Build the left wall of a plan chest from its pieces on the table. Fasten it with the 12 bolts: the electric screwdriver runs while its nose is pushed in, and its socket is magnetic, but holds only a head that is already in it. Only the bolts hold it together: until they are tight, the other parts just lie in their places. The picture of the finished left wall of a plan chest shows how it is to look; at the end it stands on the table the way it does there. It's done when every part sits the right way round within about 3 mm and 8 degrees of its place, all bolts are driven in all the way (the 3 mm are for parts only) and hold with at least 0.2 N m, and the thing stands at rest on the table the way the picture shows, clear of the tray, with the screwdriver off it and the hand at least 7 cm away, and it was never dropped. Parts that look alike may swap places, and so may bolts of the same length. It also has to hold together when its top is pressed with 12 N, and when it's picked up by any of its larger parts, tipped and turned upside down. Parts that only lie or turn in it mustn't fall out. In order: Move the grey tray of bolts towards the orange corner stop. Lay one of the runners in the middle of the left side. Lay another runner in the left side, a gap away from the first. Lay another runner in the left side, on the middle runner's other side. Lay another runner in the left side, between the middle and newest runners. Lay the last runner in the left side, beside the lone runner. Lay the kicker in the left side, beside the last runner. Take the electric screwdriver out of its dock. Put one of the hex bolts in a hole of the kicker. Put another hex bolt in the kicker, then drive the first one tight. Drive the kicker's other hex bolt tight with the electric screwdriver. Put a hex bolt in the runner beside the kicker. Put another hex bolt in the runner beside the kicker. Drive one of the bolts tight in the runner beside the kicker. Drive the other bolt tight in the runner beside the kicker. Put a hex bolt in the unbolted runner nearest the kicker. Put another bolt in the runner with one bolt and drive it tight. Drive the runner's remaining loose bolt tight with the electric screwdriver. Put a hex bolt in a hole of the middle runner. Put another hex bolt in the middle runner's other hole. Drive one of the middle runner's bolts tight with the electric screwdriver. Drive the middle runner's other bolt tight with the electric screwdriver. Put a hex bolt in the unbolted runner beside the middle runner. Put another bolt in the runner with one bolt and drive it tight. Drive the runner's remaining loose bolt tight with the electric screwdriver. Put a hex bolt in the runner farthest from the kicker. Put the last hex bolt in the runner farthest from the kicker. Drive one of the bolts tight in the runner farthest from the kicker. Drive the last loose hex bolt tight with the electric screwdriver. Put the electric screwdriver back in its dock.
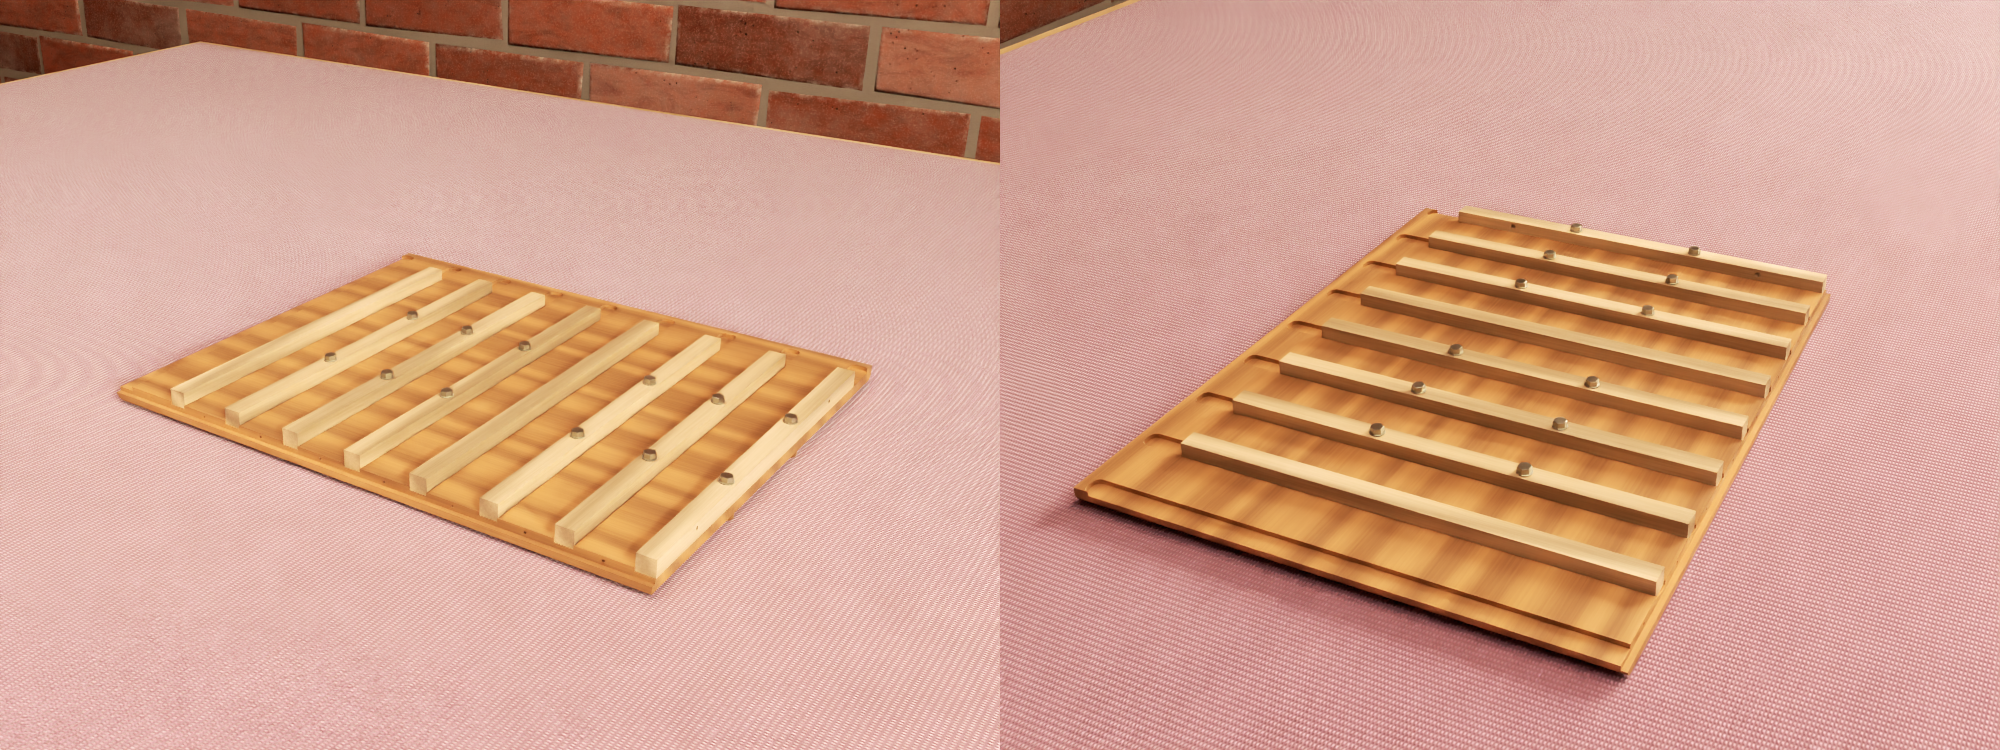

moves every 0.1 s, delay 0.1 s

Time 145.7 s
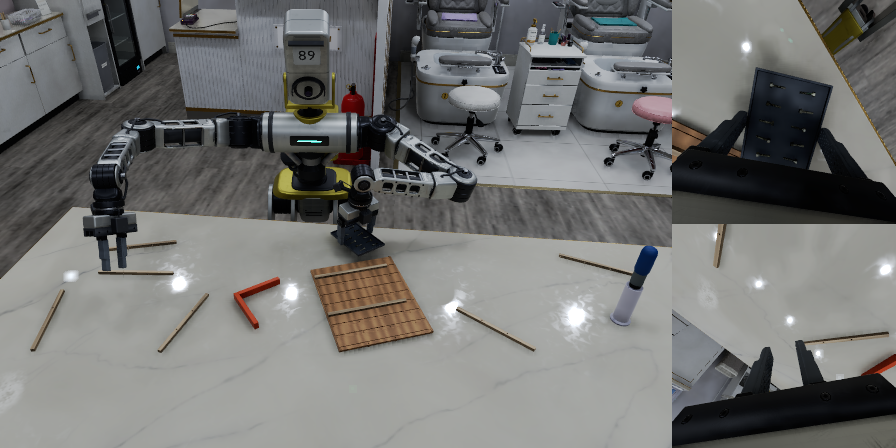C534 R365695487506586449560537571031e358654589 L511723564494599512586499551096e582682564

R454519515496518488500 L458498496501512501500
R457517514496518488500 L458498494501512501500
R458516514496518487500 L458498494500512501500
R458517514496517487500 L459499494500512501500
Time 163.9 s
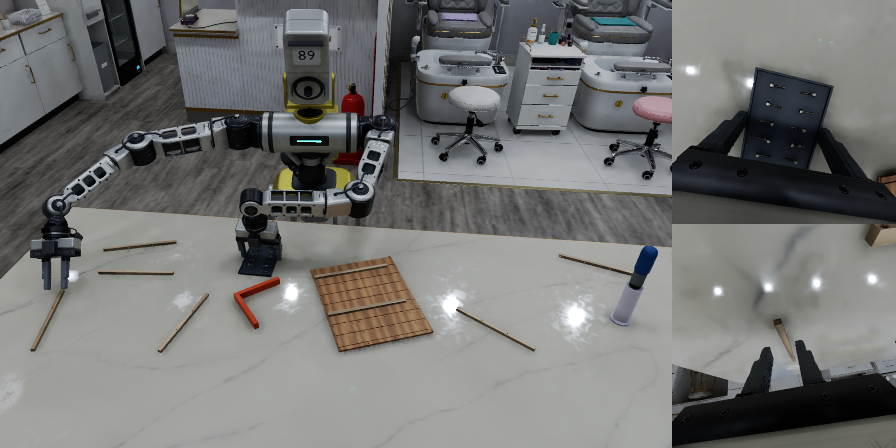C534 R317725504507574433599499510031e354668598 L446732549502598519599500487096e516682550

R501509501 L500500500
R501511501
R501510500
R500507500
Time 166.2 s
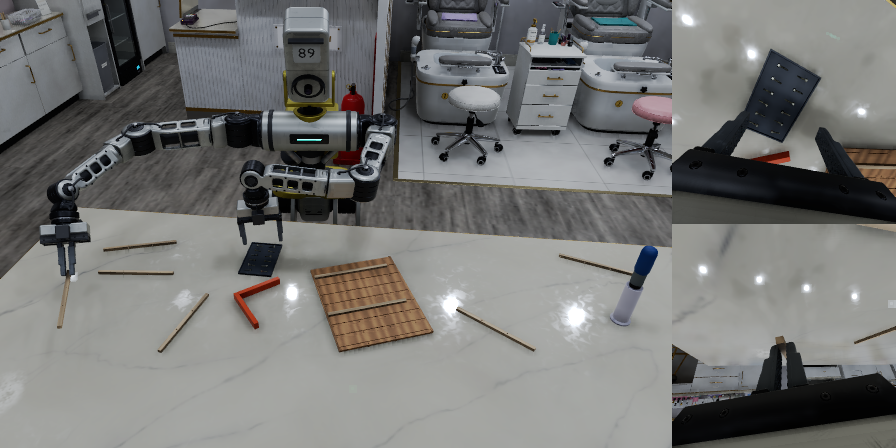C534 R334709502516573433591515538008e352661605 L450712543504600498598496521070e519664547

R549481494496479509500 L510479482483476501465
R546484496495479509500 L512480483483476502500
R546479495494479509500 L513477484482476504500
R547480496494479510500 L513479485482476506500
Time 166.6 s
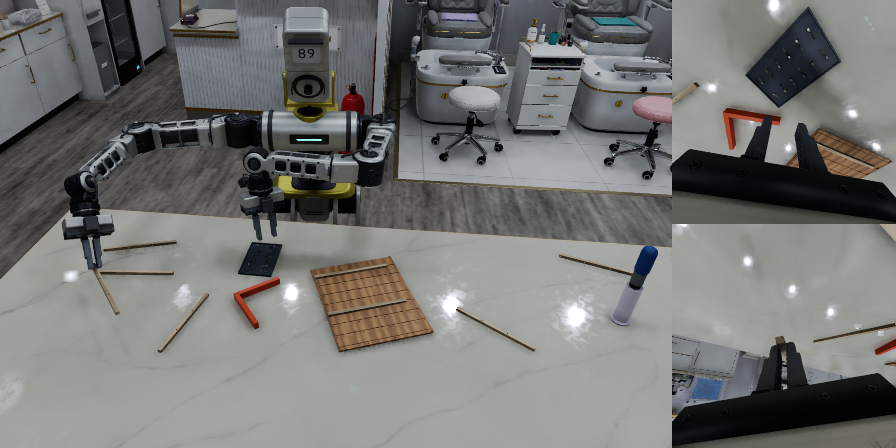C534 R355701499526571435572530562008e352663606 L455703535508596474583508555032e523653547

R547480494493479510500 L512480484482477507500e509473504
R546479494493480509500e502495491 L512480483482478508500
R546480495493480509500 L512479482482478509500
R548481494492480509500 L511481483481479511500
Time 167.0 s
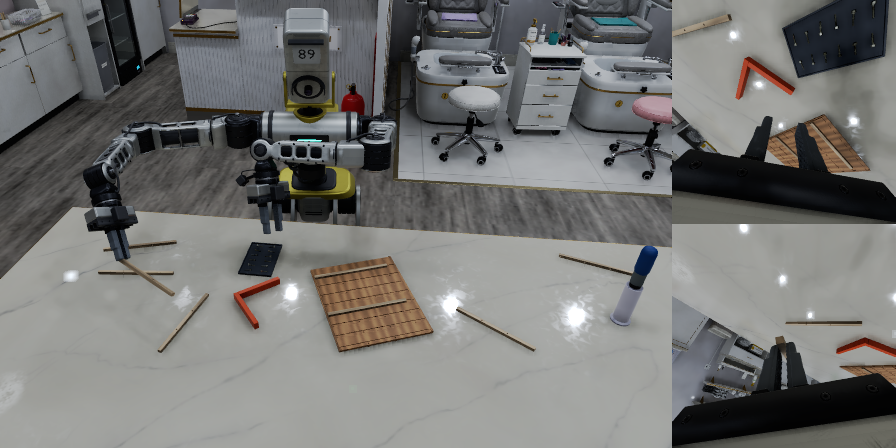C534 R375691497535569437544547577008e353661603 L460693528511587451558534574032e527643548

R548483494491480509500e504494485 L510483485481480512500
R548480494490480509500 L510483486481481514500e507488506
R548480494490480508500e507493481 L511484486481482515500e507483509
R547481493490480508500 L511484485481483516500
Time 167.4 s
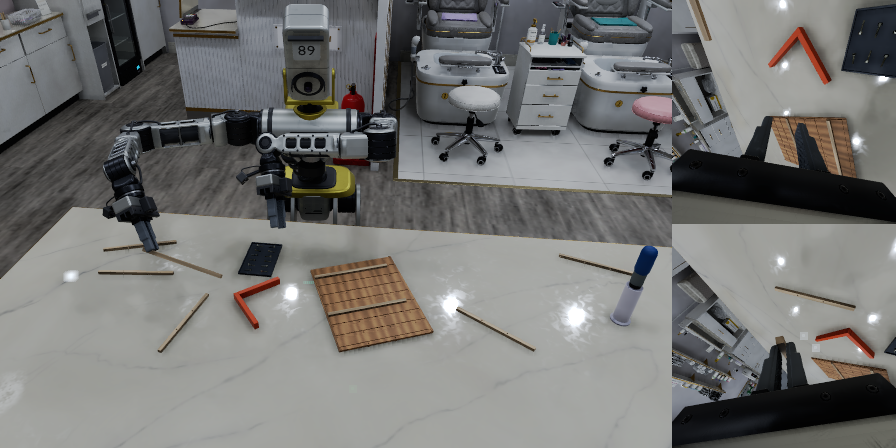C534 R397684495545567440512562578008e355660595 L465686522513572432526564572032e530637550

R545477494489480508500 L512482485481484517500
R544480496489481508500 L511484485481486518500
R544479497488481508500 L510484486481487518500e506494502
R546478497487481508500 L511485487481488519500e504487505
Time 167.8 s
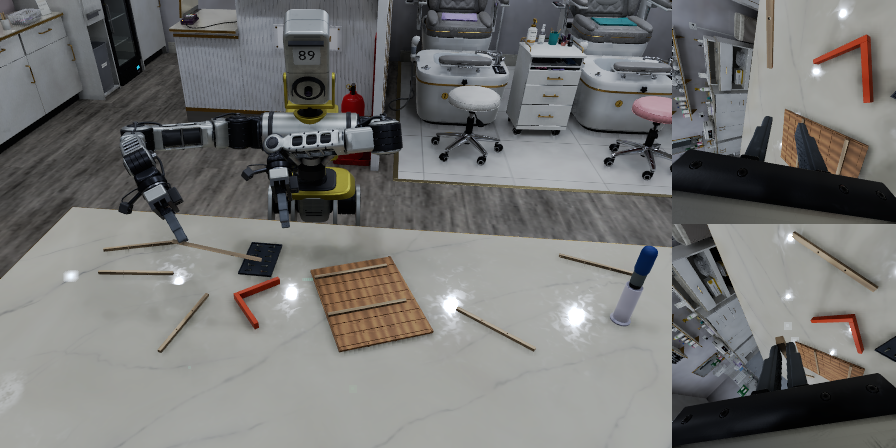C534 R417674492554563444482573566008e359656586 L470679515514553416491585552032e533635551

R547480497486481508500 L511486488481490520500e504487506
R546481497486482507500 L510487488481491520500e502488506
R544482497486482507500 L508488489482492520500e499487507
R542480496486482506500 L507489491485495517500e497486507
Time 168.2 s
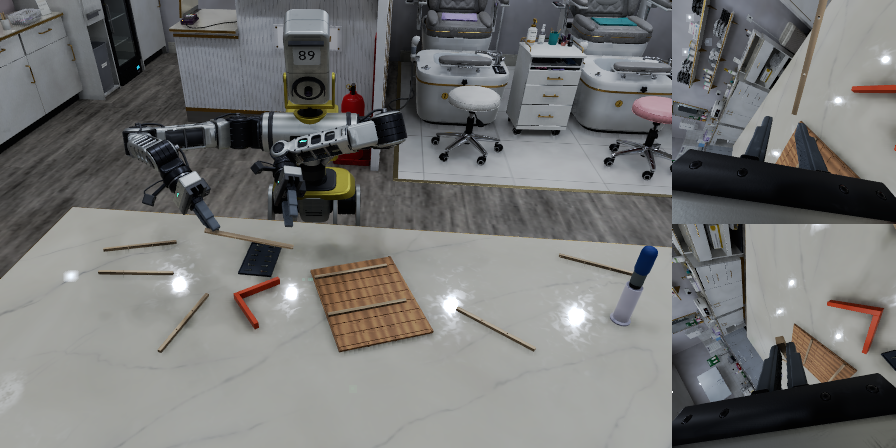C534 R437666491562559448457581541008e366653576 L475672509515531406459588523032e533629554

R539482496487484506500 L506491493488496513500e497488506
R534485496488487505500 L505494495492497509500e497492505
R528488497490490504500 L503497497496499505500
R520491498493493502500 L501498499498500502500
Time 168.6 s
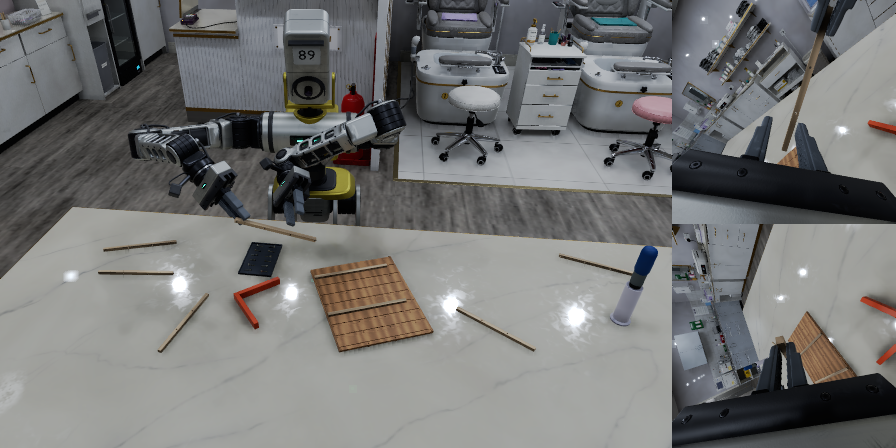C534 R452659490568556452445582516008e371651570 L477669507516519403443582507032e533626556

R513494499496495501500
hold
R501500500
hold
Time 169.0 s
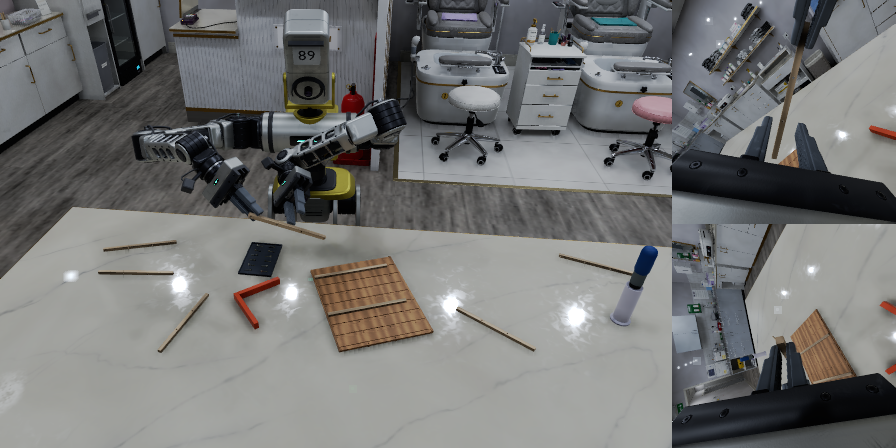C534 R458656489571554454442581506008e375650567 L477668506515517403442581506032e533625556

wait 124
L500500499
L500501497
L501502493
L501503487501499500500
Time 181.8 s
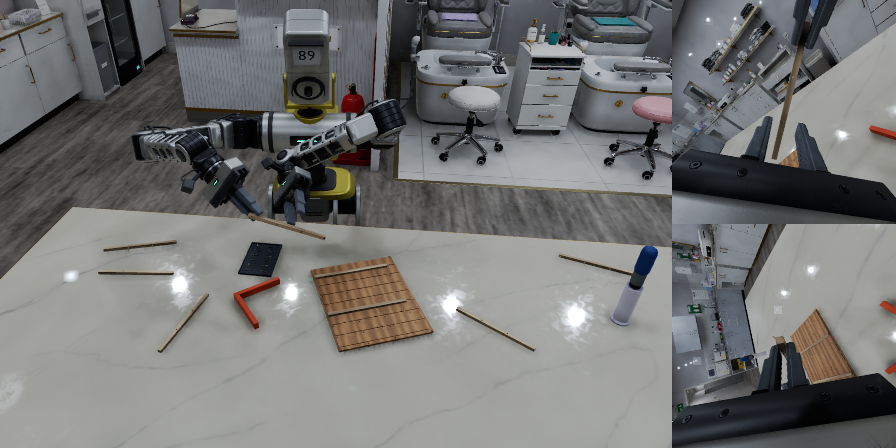C534 R458656489570554454442581506008e375650567 L477669506515518403442581506032e533626556

L502504483e501502499
L502503485
L502501488
L501501492
